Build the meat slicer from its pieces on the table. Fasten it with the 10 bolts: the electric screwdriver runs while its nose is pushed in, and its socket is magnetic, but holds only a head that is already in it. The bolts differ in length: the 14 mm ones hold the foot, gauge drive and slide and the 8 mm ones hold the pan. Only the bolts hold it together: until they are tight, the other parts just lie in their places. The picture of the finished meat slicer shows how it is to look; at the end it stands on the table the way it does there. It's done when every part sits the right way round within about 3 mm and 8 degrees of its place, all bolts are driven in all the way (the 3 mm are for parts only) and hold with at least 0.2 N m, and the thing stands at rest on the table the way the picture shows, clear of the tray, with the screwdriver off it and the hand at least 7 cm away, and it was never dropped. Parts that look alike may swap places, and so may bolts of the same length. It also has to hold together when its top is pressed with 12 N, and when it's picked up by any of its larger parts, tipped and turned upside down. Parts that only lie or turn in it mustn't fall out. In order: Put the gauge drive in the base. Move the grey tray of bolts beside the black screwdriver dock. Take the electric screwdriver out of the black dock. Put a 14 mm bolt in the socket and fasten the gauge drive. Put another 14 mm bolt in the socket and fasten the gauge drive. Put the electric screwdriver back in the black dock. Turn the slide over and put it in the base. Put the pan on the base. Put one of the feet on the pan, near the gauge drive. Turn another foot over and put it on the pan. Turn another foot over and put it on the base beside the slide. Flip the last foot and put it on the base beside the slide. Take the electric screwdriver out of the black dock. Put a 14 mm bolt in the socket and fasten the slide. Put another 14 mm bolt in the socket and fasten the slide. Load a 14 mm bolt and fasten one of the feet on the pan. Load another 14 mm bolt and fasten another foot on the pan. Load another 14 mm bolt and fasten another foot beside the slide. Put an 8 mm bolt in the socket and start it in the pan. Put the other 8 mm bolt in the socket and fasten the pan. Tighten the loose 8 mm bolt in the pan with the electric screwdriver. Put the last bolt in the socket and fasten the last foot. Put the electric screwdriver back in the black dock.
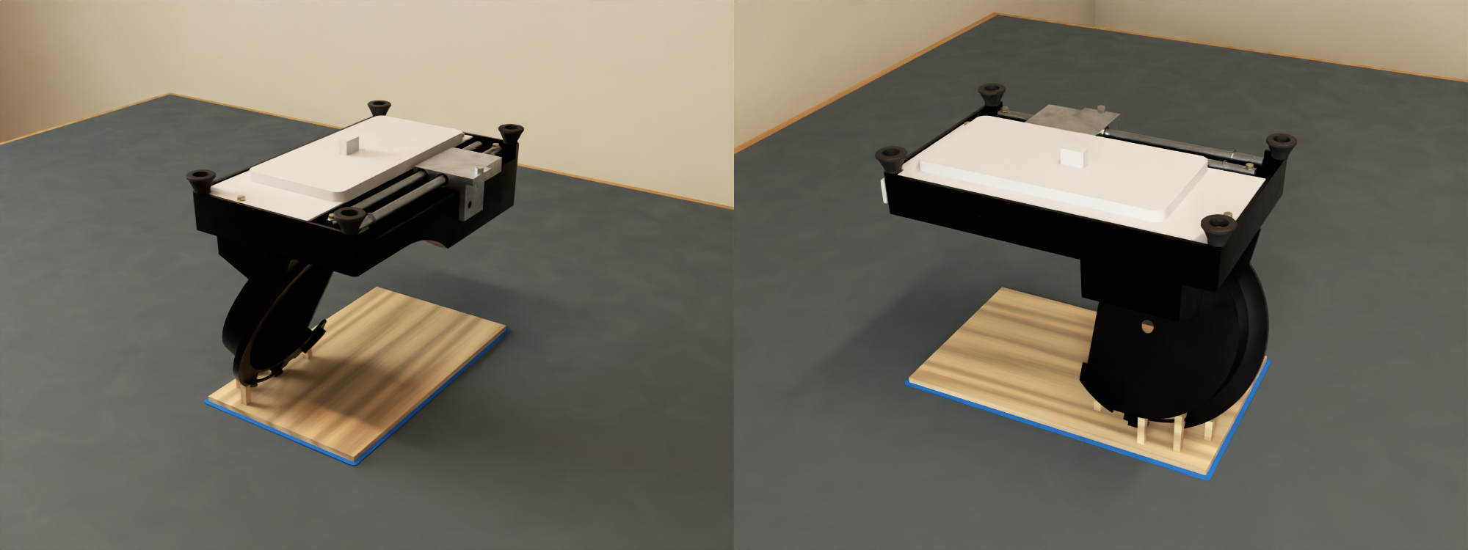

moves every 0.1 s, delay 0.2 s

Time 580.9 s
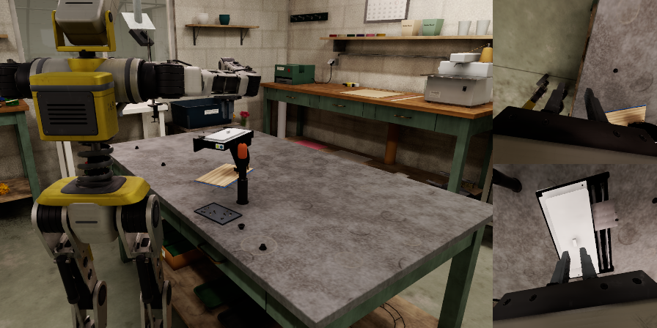C520 R483584629500600500412500548020e503540560 L360584636500600499583501556038e315534580

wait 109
B500500498
R503500498 L503500501500501500500 B500500490
R510500493500502500500 L511500502500502500500 B500500478
R519500487500504500500 L520500503500504500500 B500500465
R523501482500505501500 L525500504500505500500 B500500454
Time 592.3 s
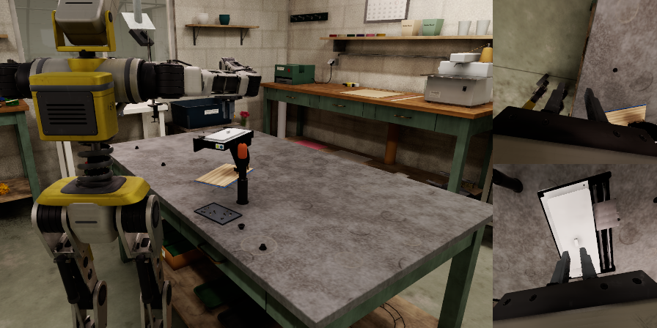C520 R485584627500600500413500549020e504540559 L362584636500600499584501554038e317534581

R521501481500505501500 L526500503500505500500 B500500444
R518500482500504500500 L523499501500504500500 B500500437
R515499483500504500500 L520499500501504500500 B500500431
R511500485499503500500 L516500499501503500500 B500500427
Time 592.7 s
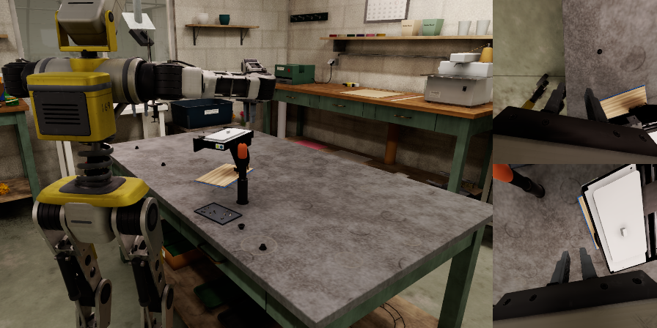C520 R509584606500600500425500566020e516540535 L391584640500600498593501536038e339534591

R507500489499502500500 L511500498501502500500 B500500426
R503500494 L506500499500501500500 B500500427
R500500499 L501500500 B500500431
R498500504e500497503 L496500501 B500500437
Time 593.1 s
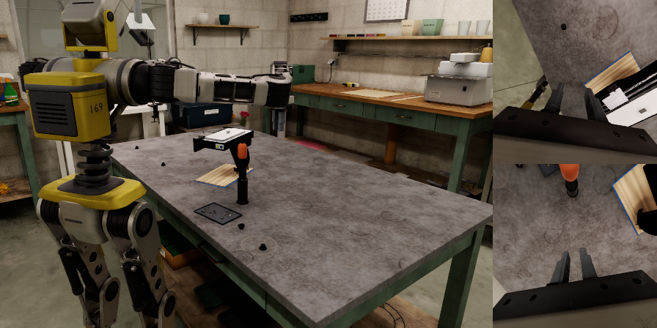C520 R534584571500600500445500584020e523539500 L429584635499600499599501510038e367534599

R496500510500499500500 L490500504500498500500 B500500445
R495499516500497500500 L486500507500497500500 B500500454
R494500520500496500500 L483500508500496500500 B500500466
R492500524500495500500 L480500510500496500500 B500500478
